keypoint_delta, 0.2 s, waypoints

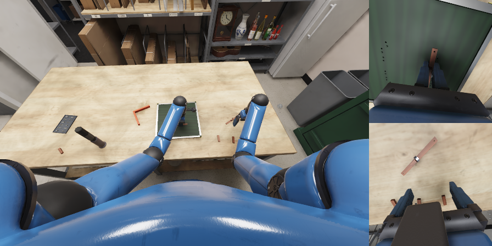R 383 702 419, 0 100 0, 100 0 5, 94. L -26 744 445, -1 100 -1, 7 0 -100, 14. Base. Camera 767, 0 86 52, 100 0 0

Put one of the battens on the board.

R500500500 L500498501501500493499500508 B500500500
